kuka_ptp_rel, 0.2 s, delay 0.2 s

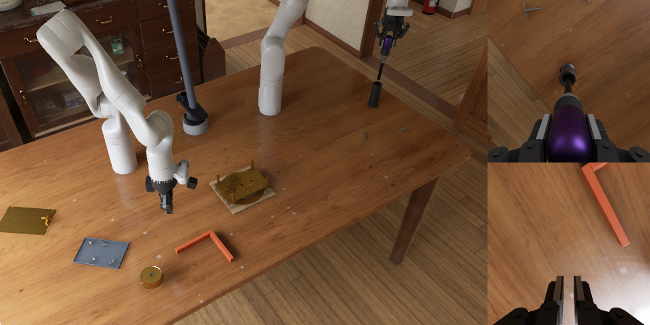R joints -29 31 -44 115 30 45 28, 431 -311 122, 0 0 -100, 87 -50 0, 10. L joints -60 21 5 82 -3 79 101, 269 731 302, 1 -2 -100, -59 -81 1, 33. Camera 1343 -610 1194, -61 39 -69, 53 85 0

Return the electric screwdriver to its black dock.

L: PTP_REL {A1 0.04, A2 0.71, A3 -0.08, A4 2.59, A5 -0.08, A6 -3.30, A7 0.05}
L: GRIP(0.0)
